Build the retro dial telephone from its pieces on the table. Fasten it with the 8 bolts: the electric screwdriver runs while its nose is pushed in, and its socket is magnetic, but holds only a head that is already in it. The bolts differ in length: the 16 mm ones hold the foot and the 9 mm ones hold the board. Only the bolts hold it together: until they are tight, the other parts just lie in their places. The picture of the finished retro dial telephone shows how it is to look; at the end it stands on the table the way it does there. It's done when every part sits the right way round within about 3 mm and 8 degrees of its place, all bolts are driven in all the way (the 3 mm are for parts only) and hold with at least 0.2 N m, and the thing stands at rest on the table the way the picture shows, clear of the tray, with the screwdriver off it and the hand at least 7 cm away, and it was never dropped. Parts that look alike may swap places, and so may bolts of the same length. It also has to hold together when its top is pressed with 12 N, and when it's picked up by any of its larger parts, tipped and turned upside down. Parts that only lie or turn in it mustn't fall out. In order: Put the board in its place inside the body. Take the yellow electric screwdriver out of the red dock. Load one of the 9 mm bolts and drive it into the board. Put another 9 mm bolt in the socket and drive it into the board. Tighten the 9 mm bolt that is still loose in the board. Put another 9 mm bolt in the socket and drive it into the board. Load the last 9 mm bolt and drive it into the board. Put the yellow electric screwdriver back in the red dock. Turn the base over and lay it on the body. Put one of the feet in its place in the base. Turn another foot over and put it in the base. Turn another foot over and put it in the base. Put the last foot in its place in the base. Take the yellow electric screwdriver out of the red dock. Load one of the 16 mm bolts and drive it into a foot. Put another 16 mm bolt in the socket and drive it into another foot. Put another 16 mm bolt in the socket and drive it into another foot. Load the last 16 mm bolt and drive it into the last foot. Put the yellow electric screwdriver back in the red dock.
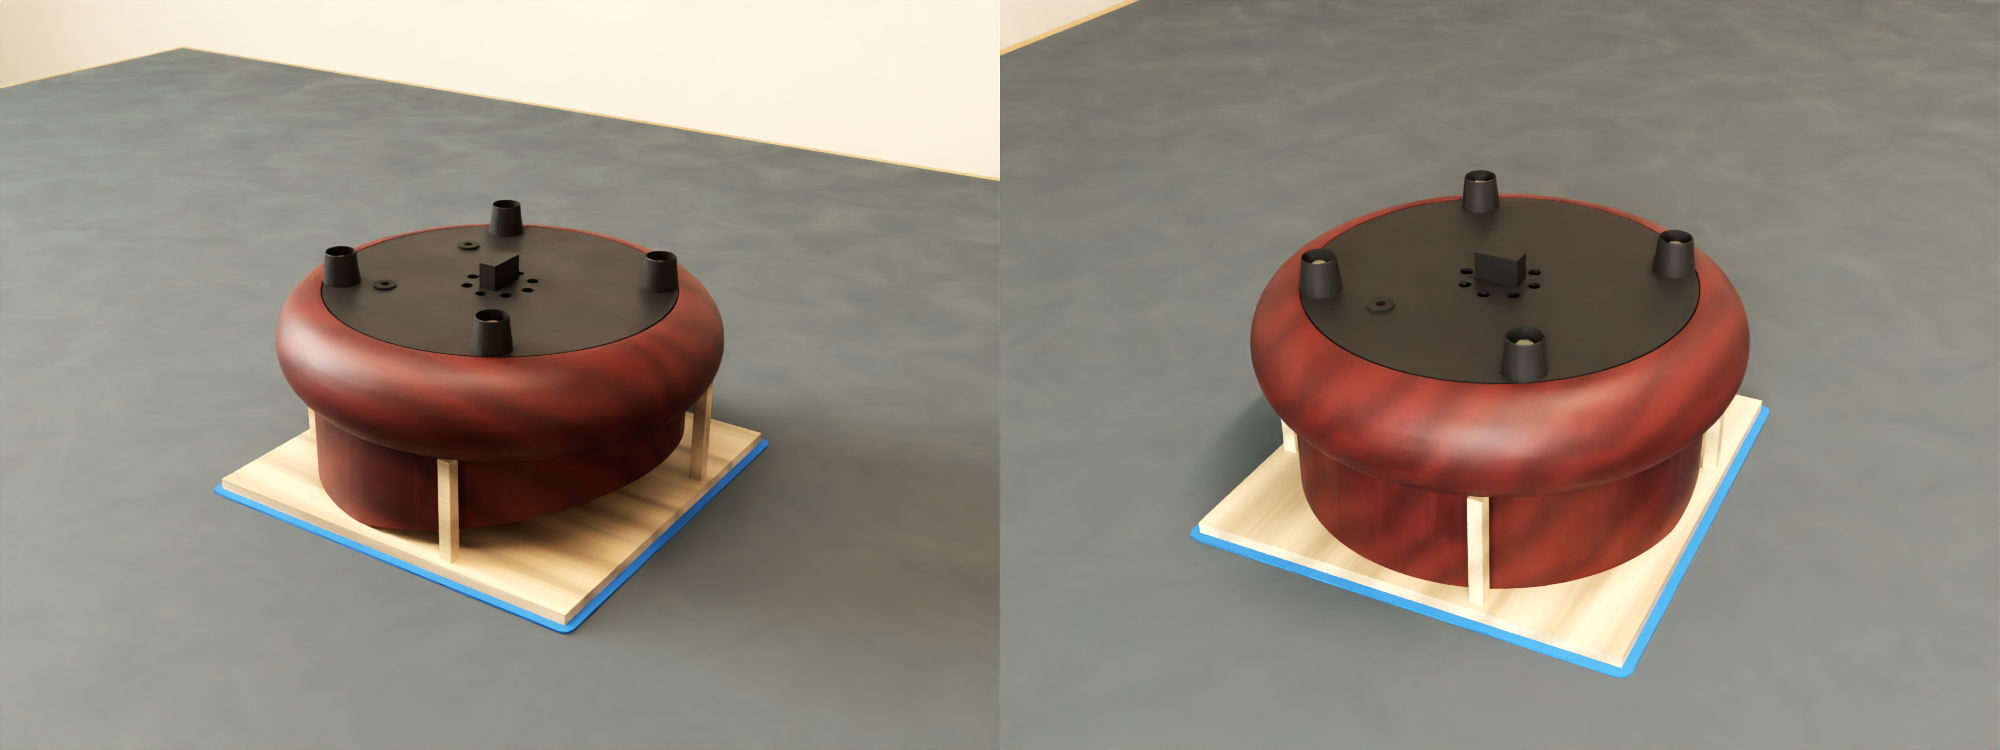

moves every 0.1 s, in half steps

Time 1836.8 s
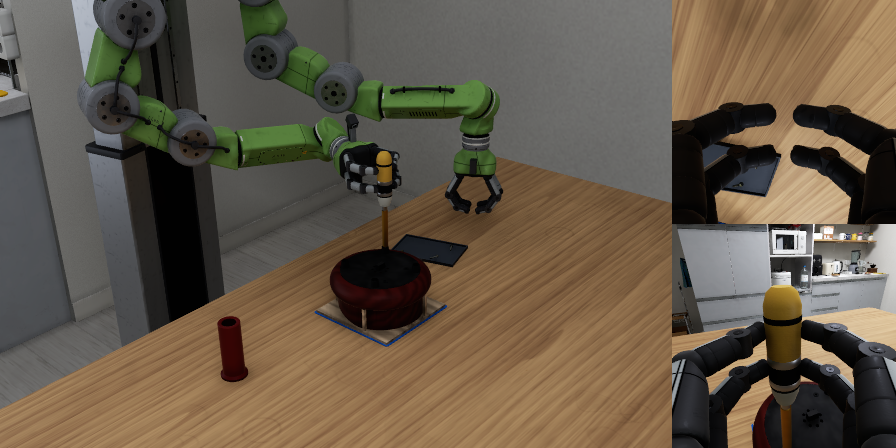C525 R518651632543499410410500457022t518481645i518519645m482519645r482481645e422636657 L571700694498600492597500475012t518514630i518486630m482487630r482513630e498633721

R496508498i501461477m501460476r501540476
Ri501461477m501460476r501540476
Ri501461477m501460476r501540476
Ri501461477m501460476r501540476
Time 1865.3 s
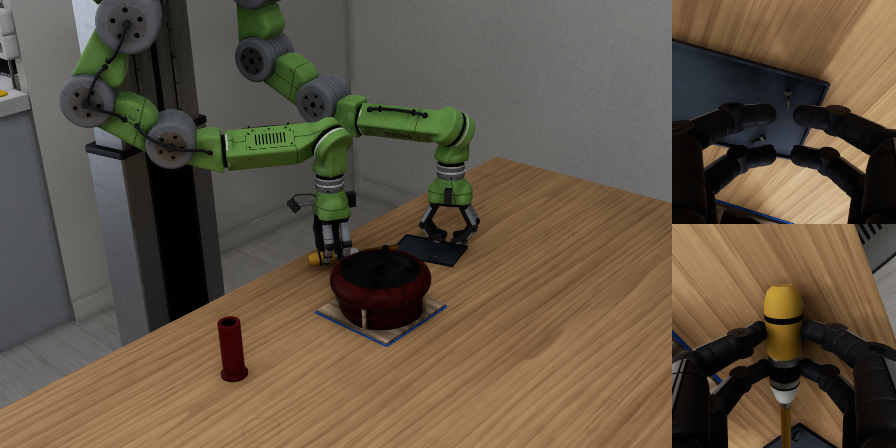C525 R492705658499600498473502596022t518481645i518519645m482519645r482481645e416634650 L554706670498600492597500475012t518514630i518486630m482487630r482513630e489637714

R497500501503500499500
hold
hold
hold
hold
hold
hold
hold
hold
hold
hold
hold
hold
hold
hold
hold
hold
Rr500538479
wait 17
Ri500459474m500459473
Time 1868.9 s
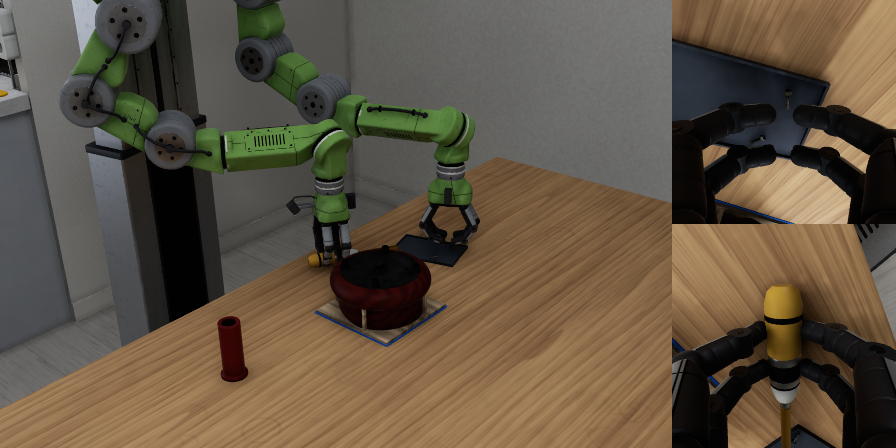C525 R491706659499600499473501596022t518481645i518519645m482519645r482481645e416634650 L554706670498600492597500475012t518514630i518486630m482487630r482513630e489637714

hold
hold
Ri500460475m500460474
Rt500527486
Rr500539478
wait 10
R496498500
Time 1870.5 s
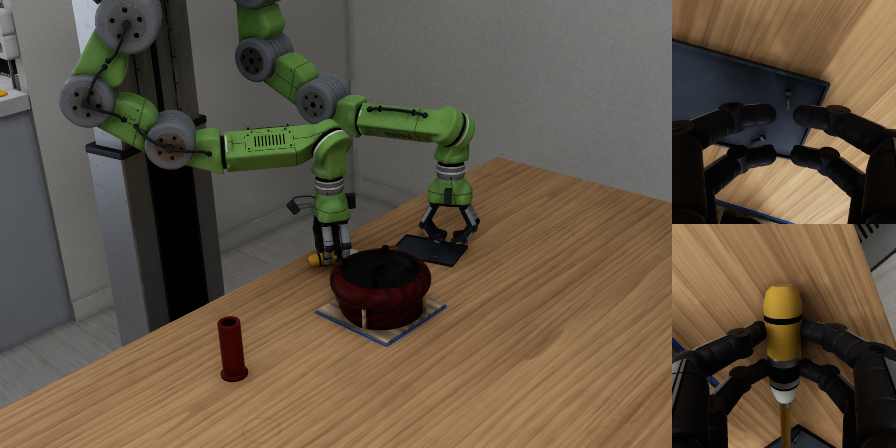C525 R491706659499600499473501596022t518481645i518519645m482519645r482481646e416634650 L554706670498600492597500475012t518514630i518486630m482487630r482513630e489637714

R486498498
R475496493
R467498490
R465504491t500526488i500462478m500462477r500537481
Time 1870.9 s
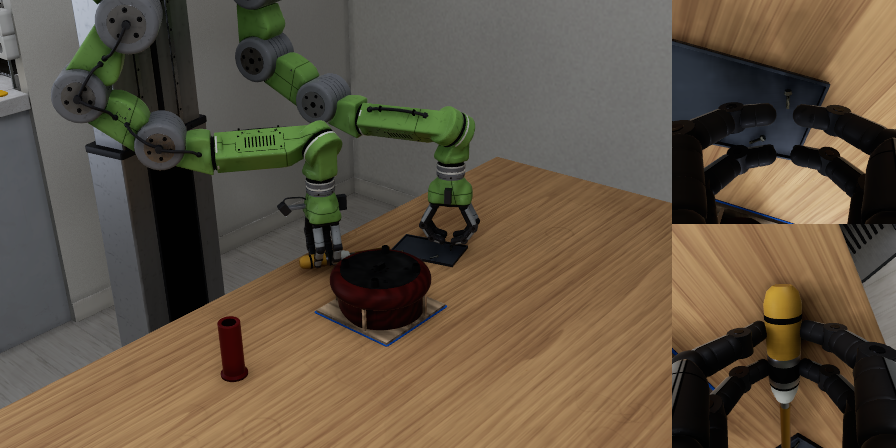C525 R486706657499600499473501596022t518481645i518519645m482519645r482481646e411634650 L554706670498600492597500475012t518514630i518486630m482487630r482513630e489637714

R476506496t500521491i500468483m500467482r500531485
R490506498t500516494i500475489m500474488r500524491
R498506499t500506498i500490497m500490496r500510497
Rt500500499i500500501m500500501r500501500
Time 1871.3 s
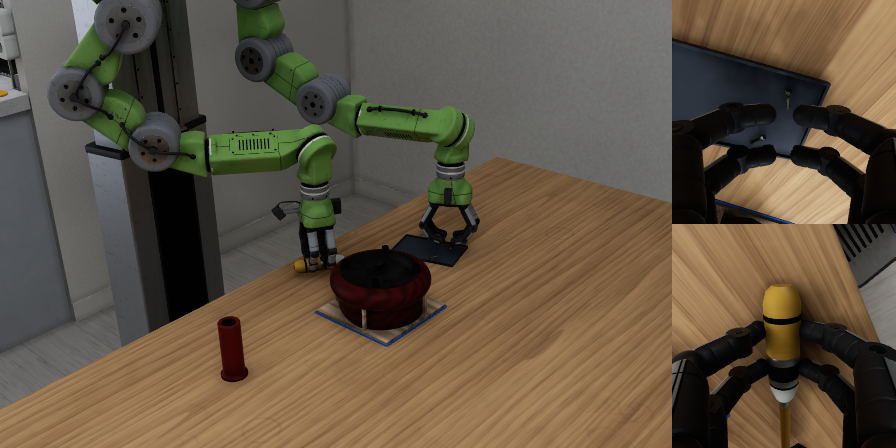C525 R484707656499600499473501596024t518479646i518519645m482519645r482479647e408635649 L554706670498600492597500475012t518514630i518486630m482487630r482513630e489637714

R499500502t500500499i500501500m500501500r500500499
R497502501t500501499i500499499m500499499r500501499
Rt500501500i500499499m500499499r500501499
R497502501t500499500i500501500m500501500r500499500
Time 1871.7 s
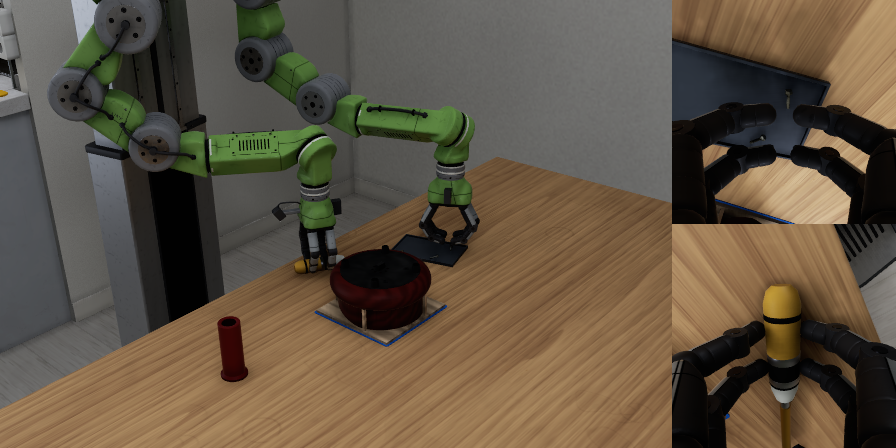C525 R484708657500600499473501596026t518478646i518521645m482521646r482478646e408635649 L554706670498600492597500475012t518514630i518486630m482487630r482513630e489637714

Rt500493500i500508500m500508500r500492500
R497502501t500491500i500510500m500510500r500490500
Ri500508501m500508501
Rt500497501r500497501
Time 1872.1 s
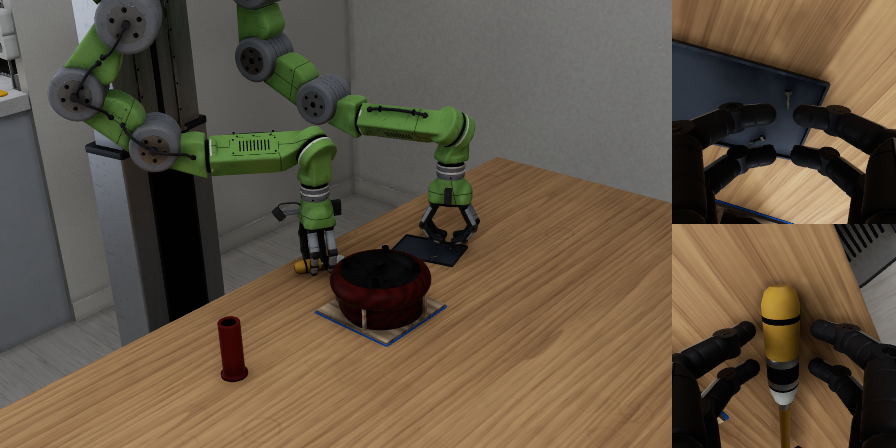C525 R484708657499600499473501596044t518470646i518530646m482530646r482469646e408635649 L554706670498600492597500475012t518514630i518486630m482487630r482513630e489637714

R498500499i500501501m500501501
Rt500501500i500498500m500498500r500502500
Rt500502499i500496499m500496499r500504499
Rt500508498i500489497m500489497r500511497
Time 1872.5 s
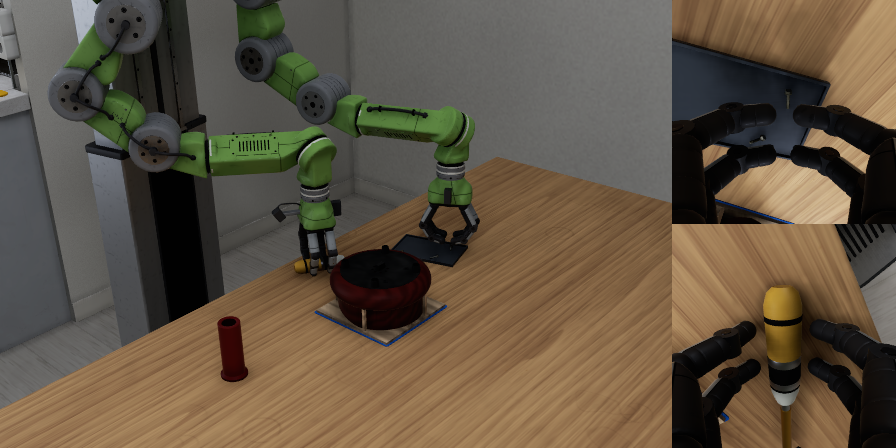C525 R484708656499600499473501596041t518471646i518528646m482528646r482472646e408635649 L554706670498600492597500475012t518514630i518486630m482487630r482513630e489637714

Rt500515496i500478493m500478493r500522493
Rt500523492i500468487m500468487r500532487
Rt500497502i500506503m500506503r500495502
Rt500494503i500509504m500509504r500493503
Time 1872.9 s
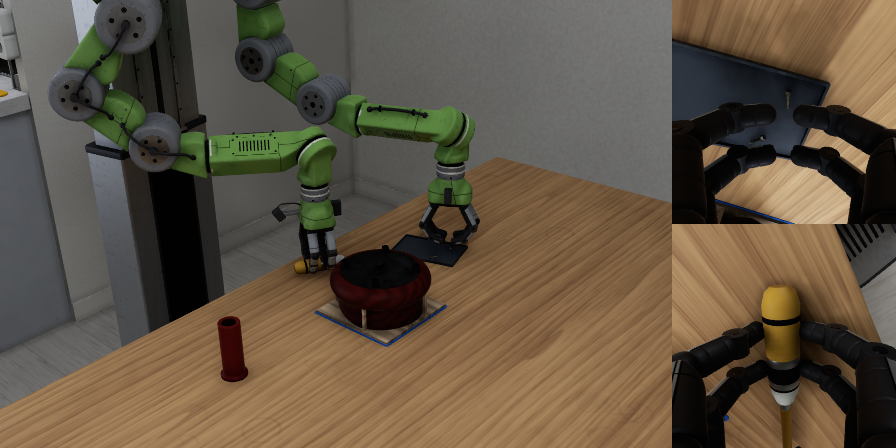C525 R484708657499600499473501596027t518478645i518520645m482521645r482478645e408635649 L554706670498600492597500475012t518514630i518486630m482487630r482513630e489637714

Rt500493503i500511504m500510504r500492503
Rt500496501i500506501m500505501
Rt500500499i500501500m500500499r500499500
Rt500501499i500498499r500501499
hold
Rr500501500
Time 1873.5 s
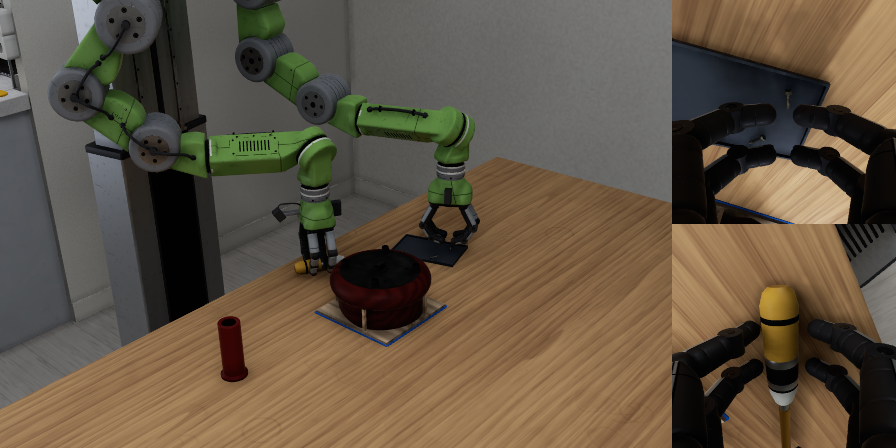C525 R484708657499600499473501596037t518473646i518526647m482526646r482473647e408635649 L554706670498600492597500475012t518514630i518486630m482487630r482513630e489637714

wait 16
Rt500503500i500497500m500497500r500503500
Rt500502500i500496499m500496499r500505499
Rt500507498i500489497m500489497r500512497
Rt500512496i500482494m500482494r500519493
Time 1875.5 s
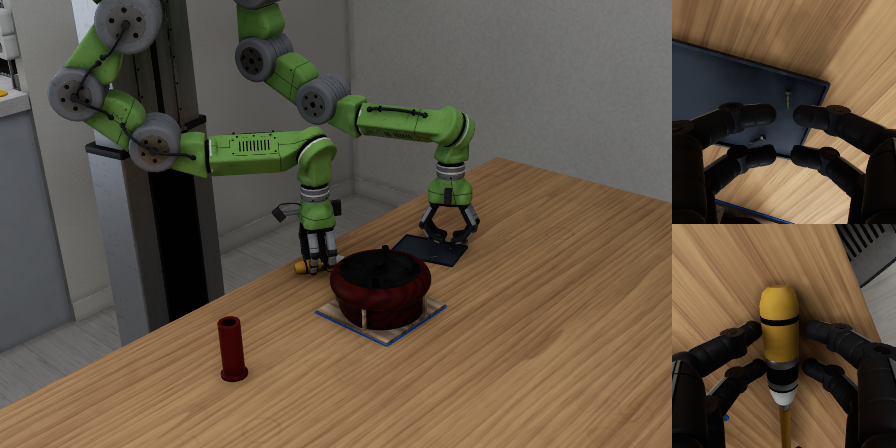C525 R484708656499600499473501596030t518476646i518522646m482522645r482478646e408635649 L554706670498600492597500475012t518514630i518486630m482487630r482513630e489637714

Rt500513496i500481494m500482494r500520493
Rm500483494r500519493
R499498502i500484494
Rt500511496
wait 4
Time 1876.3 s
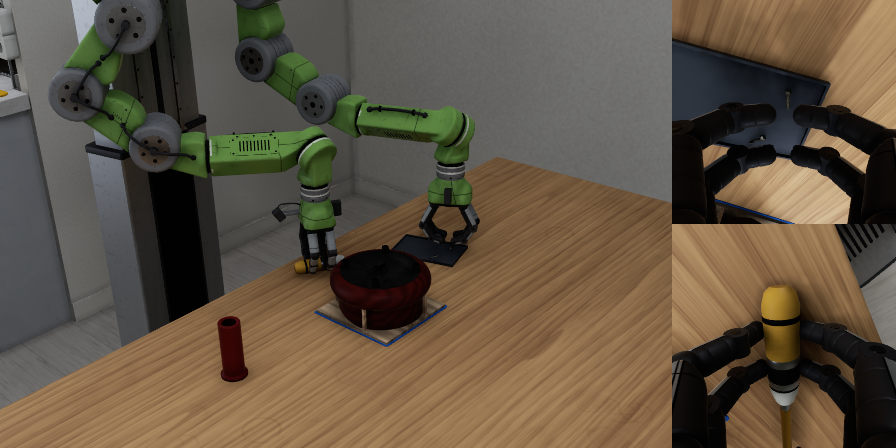C525 R484708657499600499473501596024t518479645i518519645m482519645r482479645e408635649 L554706670498600492597500475012t518514630i518486630m482487630r482513630e489637714

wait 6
Rt500517494i500477490m500477490r500526489
Rt500526487i500464480m500464480r500539478
Rt500528486i500462478m500462478r500541476
hold
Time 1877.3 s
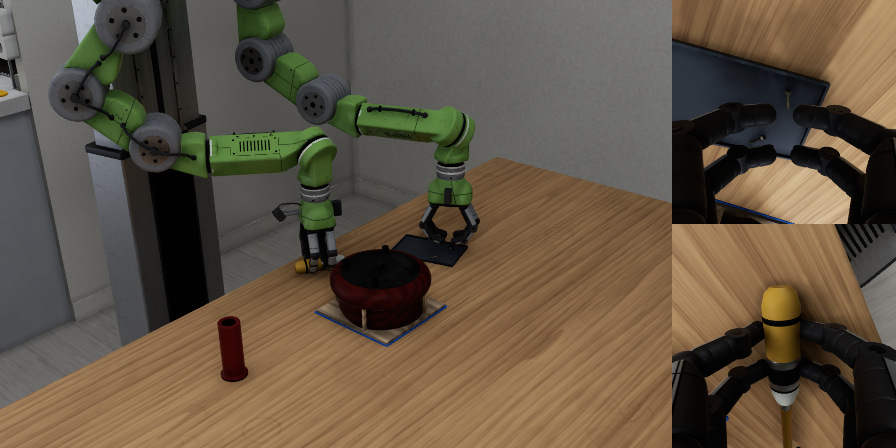C525 R484708657499600499473501596022t518480645i518518645m482519644r482480645e408635649 L554706670498600492597500475012t518514630i518486630m482487630r482513630e489637714

hold
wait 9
R498492499
R498482499
R498480499
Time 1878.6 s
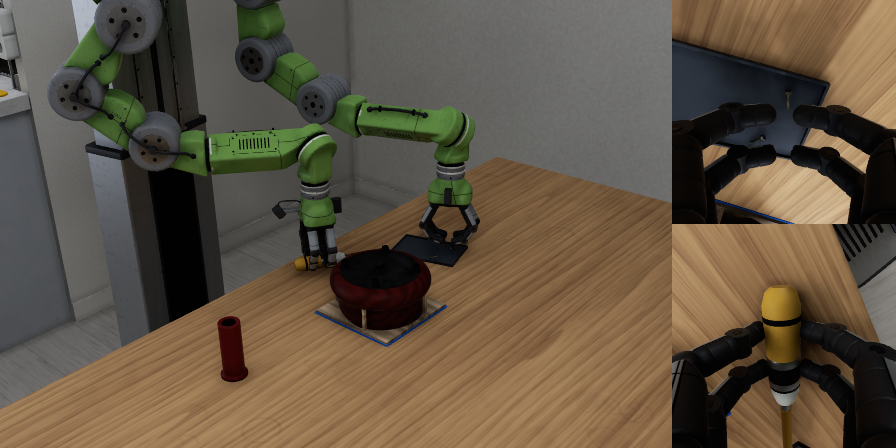C525 R484706656499600499473501596022t518480645i518518645m482519644r482480645e408634649 L554706670498600492597500475012t518514630i518486630m482487630r482513630e489637714

R498488499
hold
hold
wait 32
L500506500
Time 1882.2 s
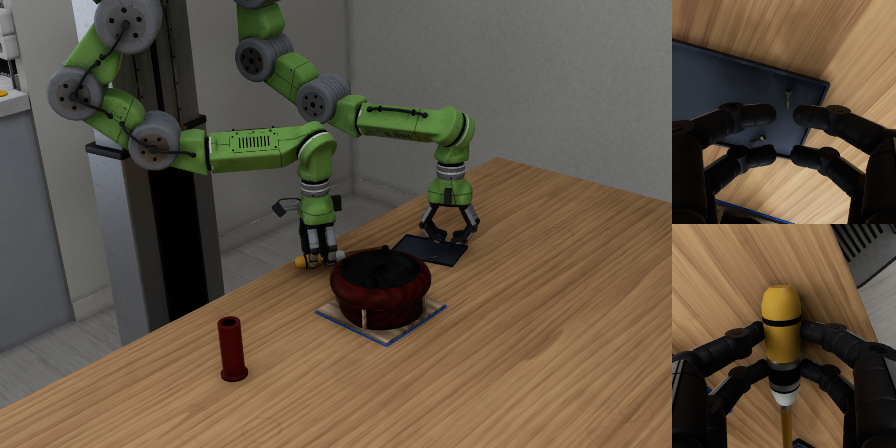C525 R484705656499600499473501596022t518480645i518518645m482519644r482480645e408634649 L554706670498600492597500475012t518514630i518486630m482487630r482513630e489637714

L500516500
L502522501
L504524502501498498500
L502520501
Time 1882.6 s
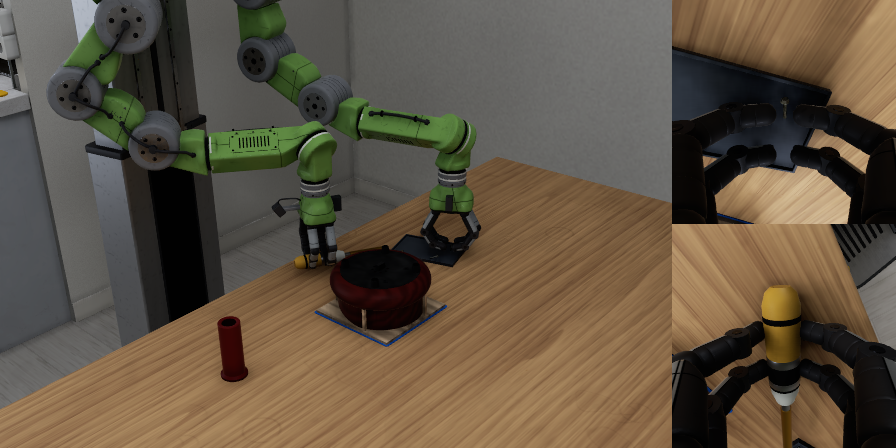C525 R484705656499600499473501596022t518480645i518518645m482519644r482480645e408634649 L555711670498600493597500476012t518514630i518486630m482487630r482513630e490638713

L499512497
hold
hold
hold
hold
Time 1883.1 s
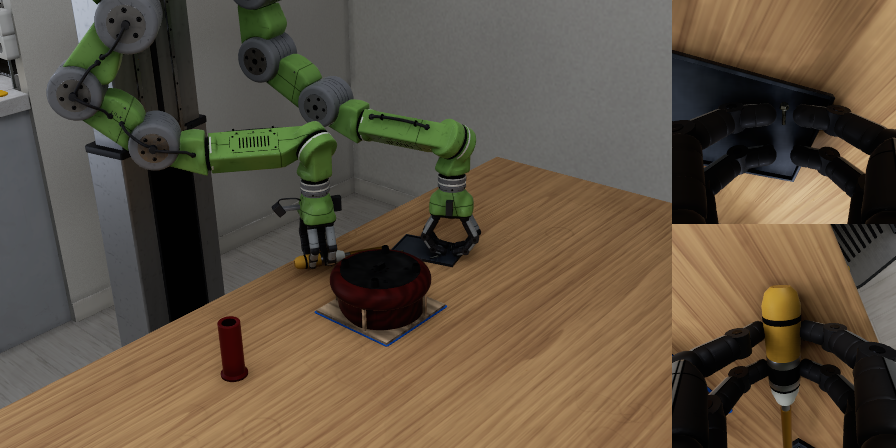C525 R484705656499600499473501596022t518480645i518518645m482519644r482480645e408634649 L555713669499600493597500476011t518514630i518486630m482487630r482513630e490638713

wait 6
L497500501
L497502501
L497504501
L497504501
L497504501t500500501i500500501
Lt500499501m500501500r500500501
Lt500499500i500501500m500502499r500498500
Lt500497499i500505498m500505498r500495498
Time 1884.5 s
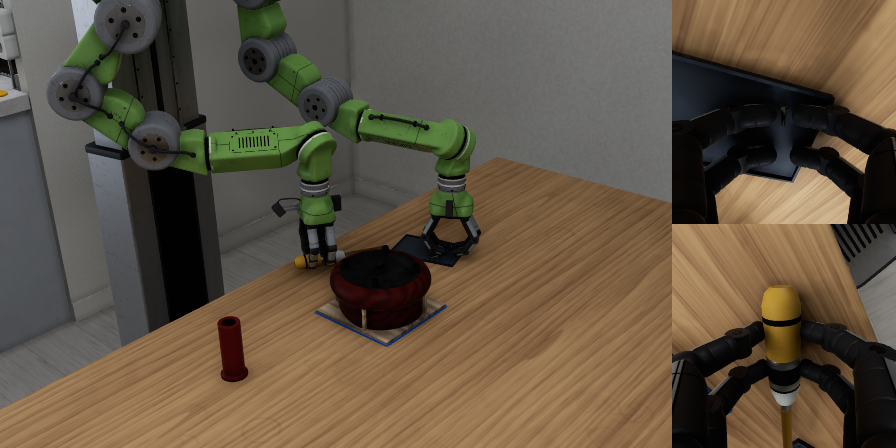C525 R484705656499600499473501596022t518480645i518518645m482519644r482480645e408634649 L555713669499600493597499476010t518513630i518487630m482487630r482513630e490638713

Lm500505498
Lr500496498
L496504500t500498500i500503499m500503499
Li500502500r500498500
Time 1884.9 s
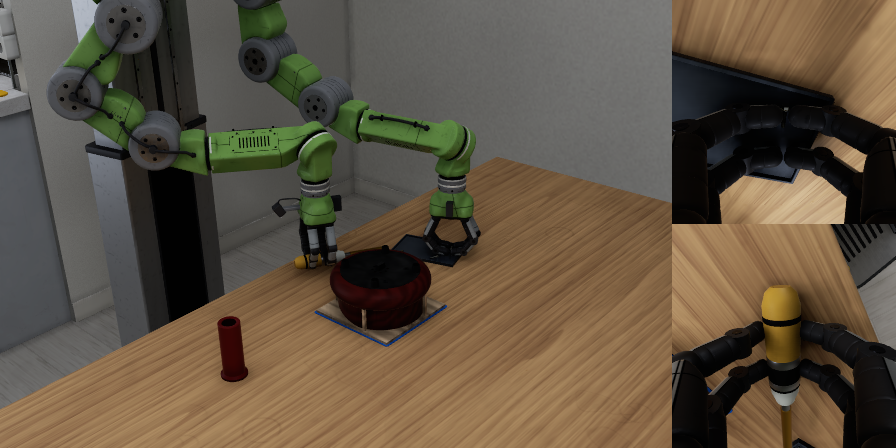C525 R484706656499600499473501596022t518480645i518518645m482519644r482480645e408634649 L555713669499600493597499476003t518510629i518491628m482492628r482508628e490638713

Lt500498500i500502500m500502499
Lt500498500i500502500m500502500r500498500
hold
L497504503i500502500m500503500r500498500
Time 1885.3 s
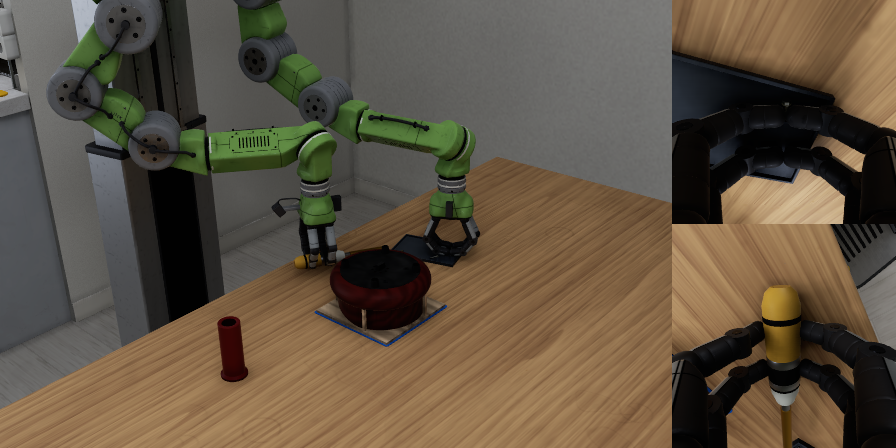C525 R484705656499600499473501596022t518480645i518518645m482519644r482480645e408634649 L555713669499600493597499476000t518508628i518493628m482493629r482507629e490638713

L497506503t500498500r500497499
hold
Li500502500
L495504502
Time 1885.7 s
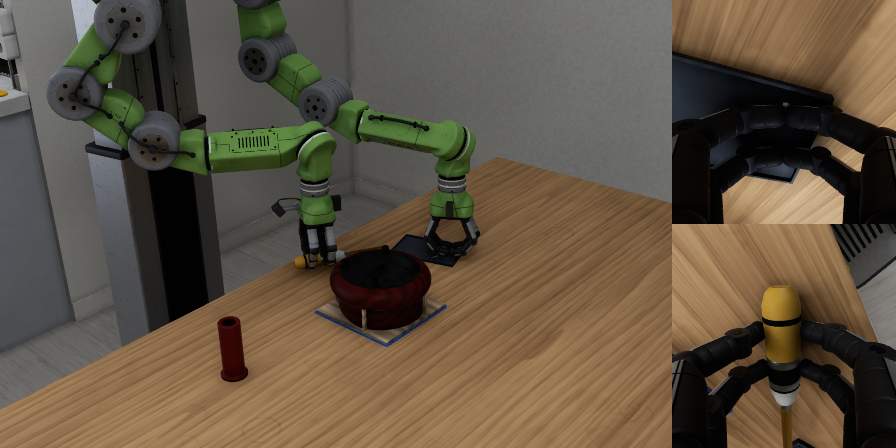C525 R484705656499600499473501596022t518480645i518518645m482519644r482480645e408634649 L555713669499600493597499476000t518508628i518493628m482494629r482507629e490638713

L495506502
Lt500498500
hold
hold
Lr500497499
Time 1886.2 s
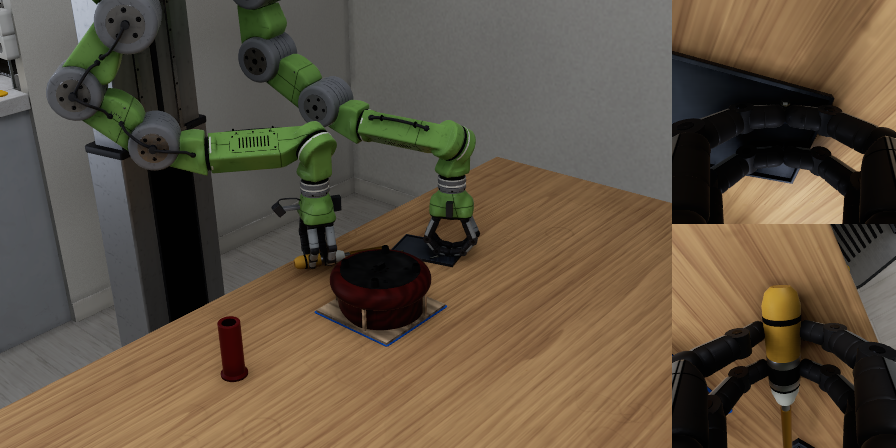C525 R484705656499600499473501596022t518480645i518518645m482519644r482480645e408634649 L555713669499600493597499476000t518508629i518493628m482494629r482507629e490638713

Li500503499m500503498
Le503492499
hold
Lm500503499
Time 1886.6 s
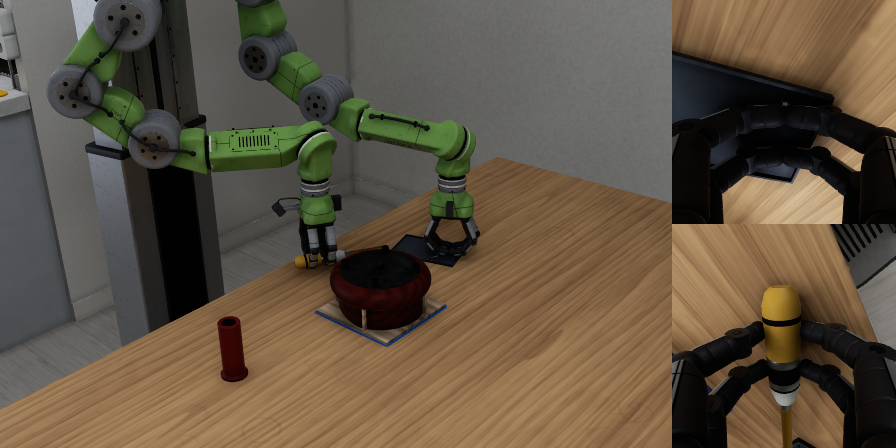C525 R484705656499600499473501596022t518480645i518518645m482519644r482480645e408633649 L555713669499600493597499476000t518507629i518493629m482494629r482506629e491637712

hold
R499496502499500497500
Lt500497500i500504499m500504498r500496498
R498498499 Lt500495498i500508496m500508495r500492495
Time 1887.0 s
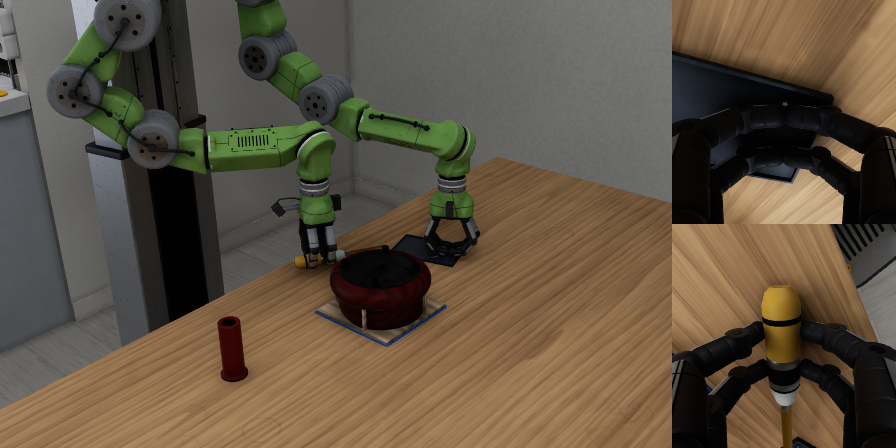C525 R484705657500600499473501596022t518480645i518518645m482519644r482480645e408633649 L555713669499600493597499476000t518507629i518493629m482494629r482506629e491637712

L495504502t500493496i500511494m500511493r500489493
hold
hold
hold
hold
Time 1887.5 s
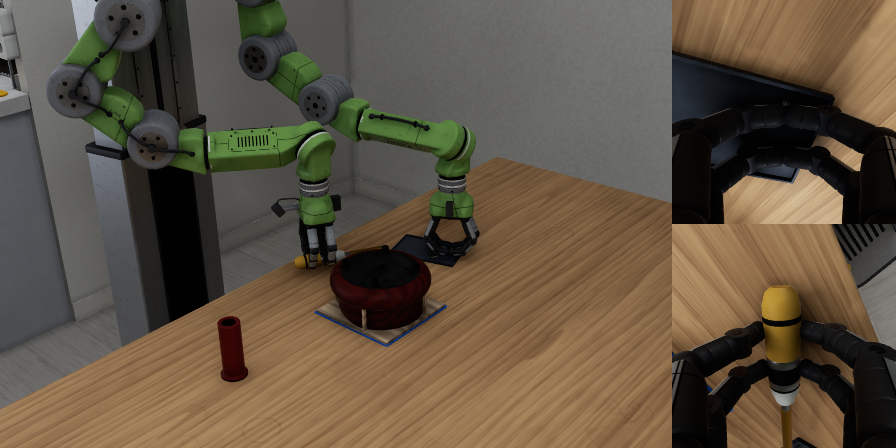C525 R484705656500600499473501596022t518480645i518518645m482519644r482480645e408633649 L555713669499600493597499476000t518507629i518494629m482494629r482506629e490637713

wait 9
L497502501
L497496501
L497486501
L497480501499494502500
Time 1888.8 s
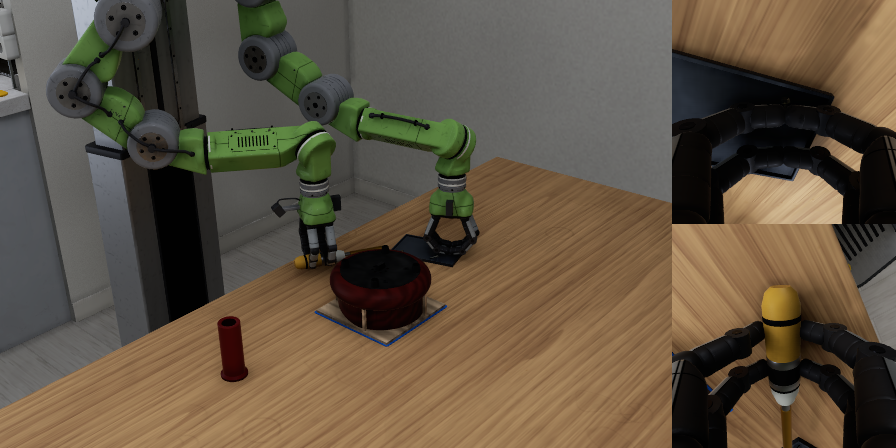C525 R484705656500600499473501596022t518480645i518518645m482519644r482480645e408633649 L555712669499600493597500476000t518507629i518494629m482494629r482506629e490637713

L497478501501482503500i500511493
L494482504501464503500
L491488505503448503500
L491496505503436503500
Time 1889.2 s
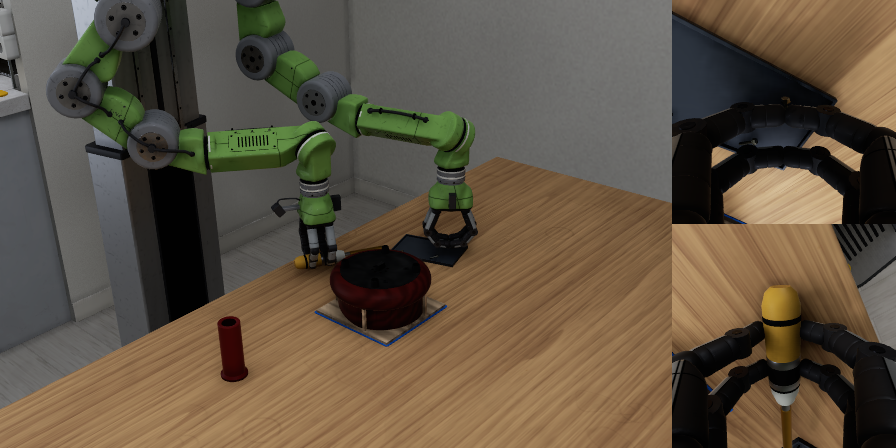C525 R484705656500600499473501596022t518480645i518518645m482519644r482480645e408633649 L554709670498600493600502502000t518507629i518494629m482494629r482506629e489635713

L492498503503432503500
L491500505505430504500
L490498507505430504500
R502498501 L490498509504430502500
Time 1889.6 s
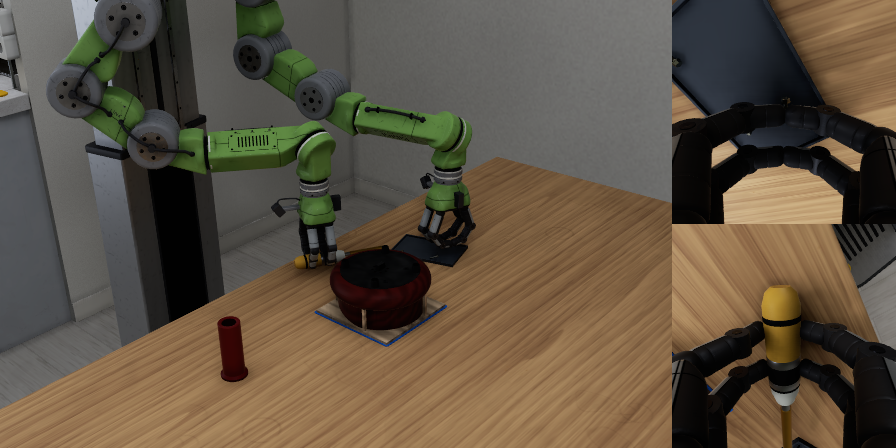C525 R484705656500600499473501596022t518480645i518518645m482519644r482480645e408633649 L553709671499600495585504553000t518507629i518494629m482494629r482506629e488634713

R507498503 L490498509504430502500t500493497
R514498504 L490500507504430502500
R522498505 L490500507504430502500
R532496506 L490498507504430502500
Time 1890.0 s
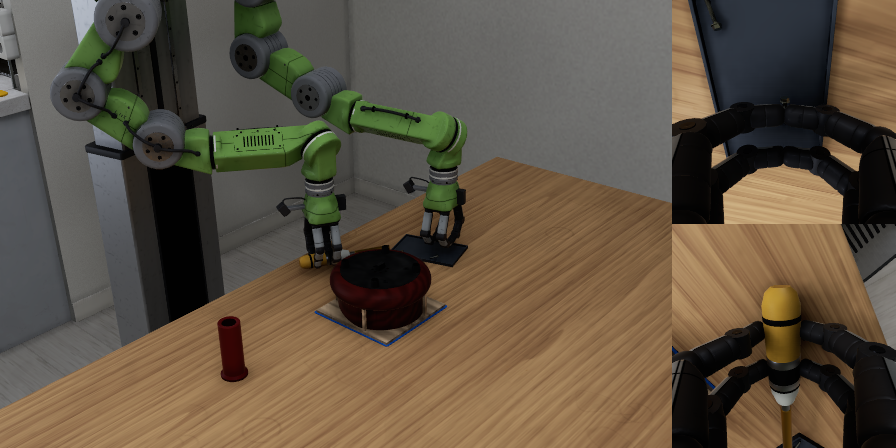C525 R488705657500600499473501596022t518480645i518518645m482519644r482480645e411633650 L551709672500600498546502589000t518506629i518494630m482494629r482506629e486633714

R540496509 L489498506502430501500t500494496
R545496511501502498500 L489498504502430501500
R546496510 L491498505502432501500
R544494509 L493498506502444501500
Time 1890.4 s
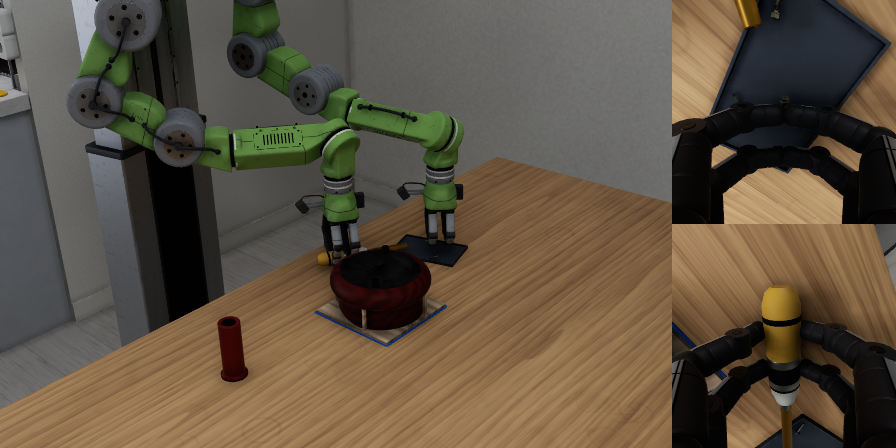C525 R498705659500600499474501596022t518480645i518518645m482519644r482480645e421633651 L549708674500600499494501600000t518506629i518494630m482494629r482506629e485631715

R539494506 L495498506502460501500
R529494504 L496498505502476501500
R518496504
R510496502
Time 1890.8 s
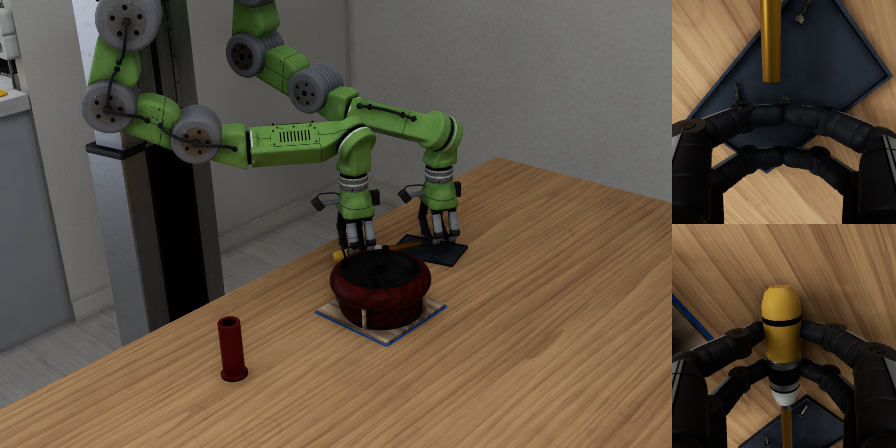C525 R505705660500600499474501596022t518480645i518518645m482519644r482480645e428632652 L549708675499600500474500596000t518506629i518494630m482494629r482506629e485631715

Li500512492
hold
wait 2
R500498500
hold
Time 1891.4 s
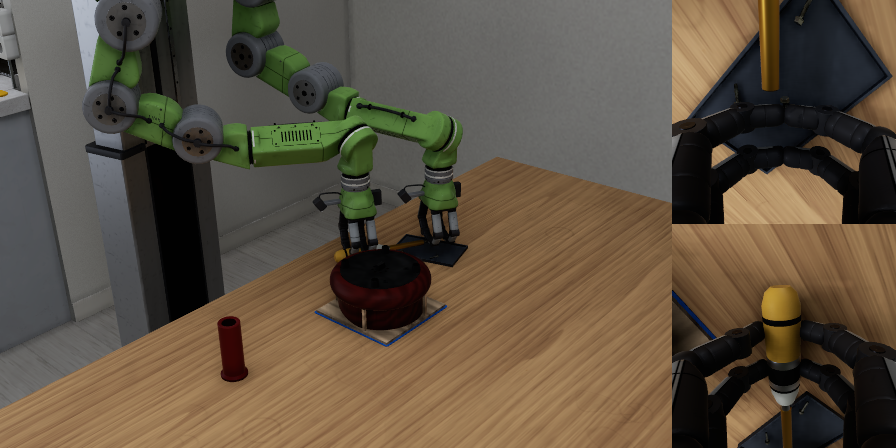C525 R505705660500600499474501596022t518480645i518518645m482519644r482480645e429632652 L549708675499600500474500597000t518506629i518494630m482494629r482506629e485631715

hold
hold
hold
hold
Li500512491
hold
hold
hold
hold
hold
hold
hold
hold
hold
hold
hold
hold
hold
hold
Lt500494497
hold
hold
hold
hold
hold
hold
hold
hold
hold
hold
hold
hold
hold
hold
Rr500540476
hold
hold
hold
Lt500495497
hold
hold
hold
hold
hold
Li500512490
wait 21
Li500513490
hold
L497498497
L497496492
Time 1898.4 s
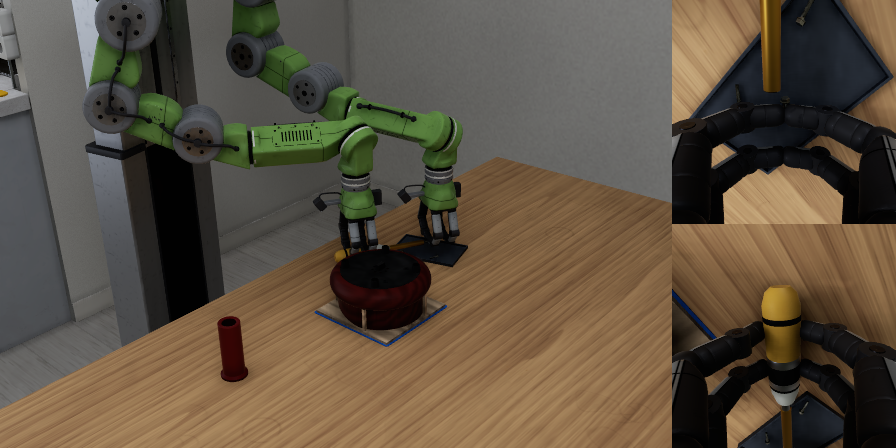C525 R505705660500600499474501596022t518480645i518518645m482519644r482480645e429632652 L549708674499600500474500597000t518506629i518494630m482494629r482506629e485631715

L499494488
L499492488499498497500
L497494492
L495498498500500500500
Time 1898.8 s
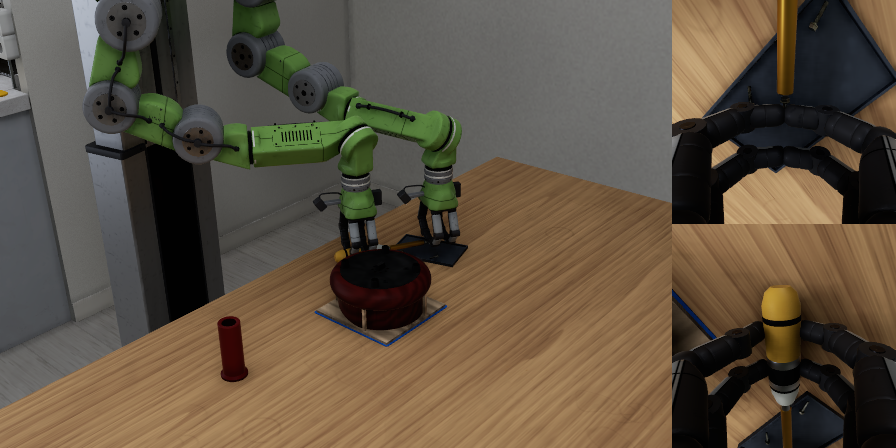C525 R505705660500600499474501596022t518480645i518518645m482519644r482480645e429632652 L549707672500600500473500596000t518506629i518494630m482494629r482506629e485630714

L494500499
L494500499t500495498
L492498499
L493498497
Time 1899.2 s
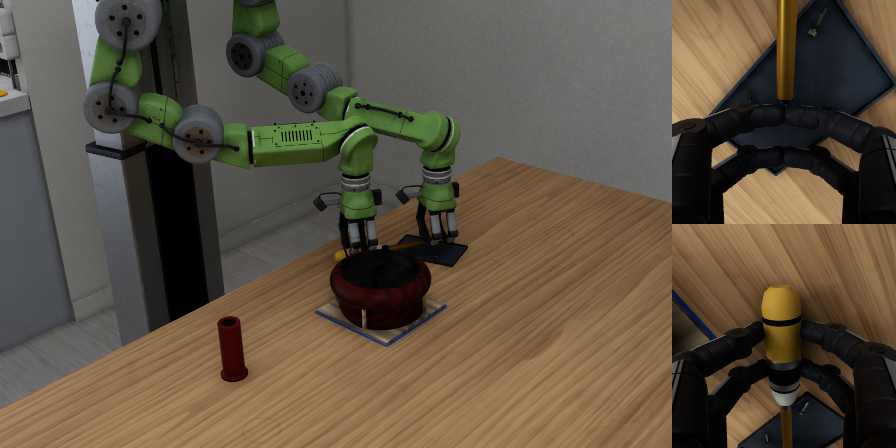C525 R505705660500600499474501596022t518480645i518518645m482519644r482480645e429632652 L548707672500600500474500596000t518506630i518494630m482494629r482506629e484630714

L490500498
L488500497
L487500499
L487500499i500513489
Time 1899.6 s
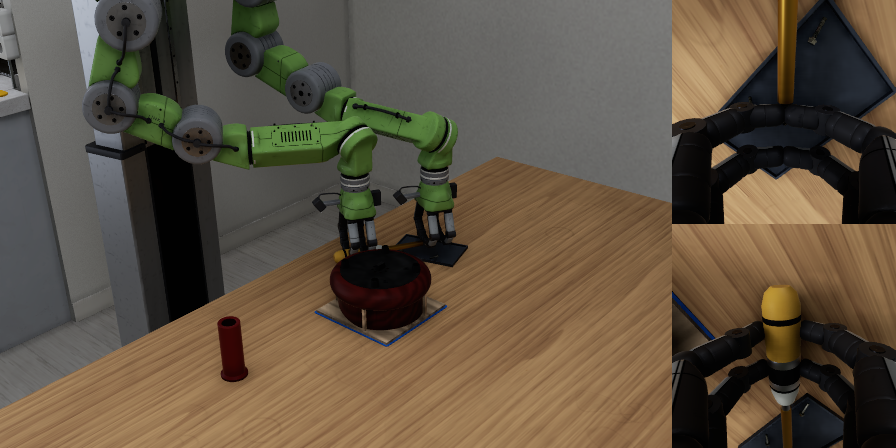C525 R505705660500600499474501596022t519480645i518518645m482519644r482481645e429632652 L546708671500600500474500596000t518507630i518493630m482494629r482506629e483630714

L487500499
hold
L492500499
L492500499
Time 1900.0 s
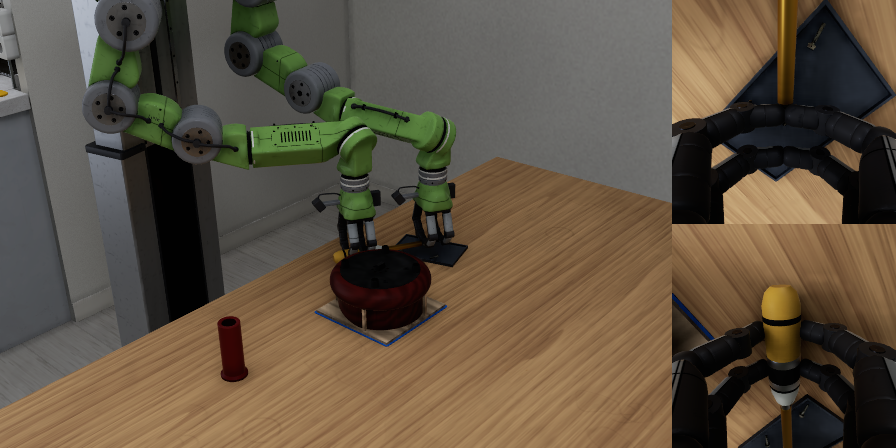C525 R505705660500600499473501596022t519480645i518518645m482519644r482480645e428633652 L546708671500600500474500596000t518507630i518493630m482494629r482506629e483630714

hold
hold
Lt500497499i500508495m500506497r500494497
L497500501t500499500i500501500m500501500r500499500
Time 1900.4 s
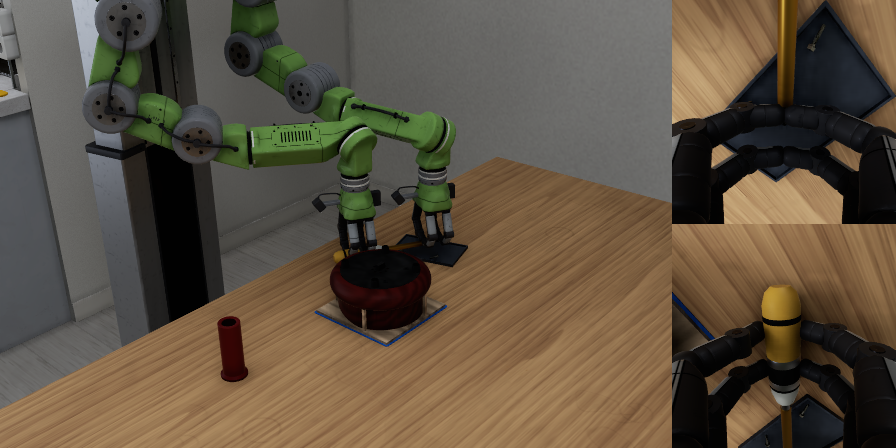C525 R505705660500600499473501596022t519480645i518518645m482519644r482480645e428632652 L545708671500600500474500596000t518507630i518493630m482494629r482506629e483630714

R502494501 L499500502t500501500i500499500m500499500r500501500
Lt500502500i500498500m500498500r500502500
R496496498
R490496498 Lt500502500i500498500
